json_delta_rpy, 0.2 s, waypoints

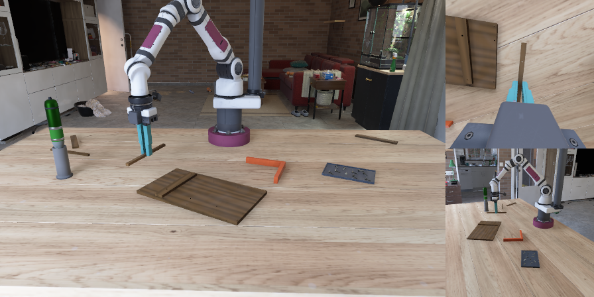R 327 -249 72, -4 1 -100, -43 -90 1, 9. Camera 1231 17 410, -94 -3 -34, -3 100 0

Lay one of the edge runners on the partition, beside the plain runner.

{"arm": {"position": {"x": 36.9, "y": 28.1, "z": -8.4}, "rotation": {"roll": -0.4, "pitch": -1.5, "yaw": -1.5}, "grip": 0.00}}
